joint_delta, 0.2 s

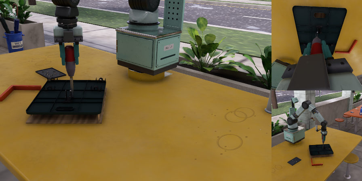R joints -3 40 9 100 -9 41 -41, 494 53 193, 0 -1 -100, 84 -54 0, 35. Camera 1030 854 479, -69 -61 -39, -67 74 2

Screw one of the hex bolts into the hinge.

R500503500503499492500490
